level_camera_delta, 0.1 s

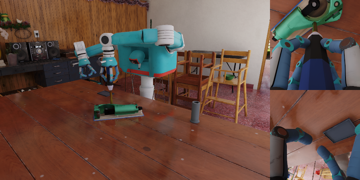R -341 297 1286, 22 96 -19, 66 -1 75, 16, tips 0 -15 111, 92 0 112, 0 15 111, -97 0 108. L -143 252 1002, -1 100 0, -95 -1 -30, 24, tips 0 21 122, 19 0 123, 0 -17 122, -19 0 123. Base. Camera 1216, -1 30 95, 100 2 0

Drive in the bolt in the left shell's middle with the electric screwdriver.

R500500500t500501500i504500496m500499500r500500500 L501506500500500500485t501473483i463503472m503534474r536503474 B500500500
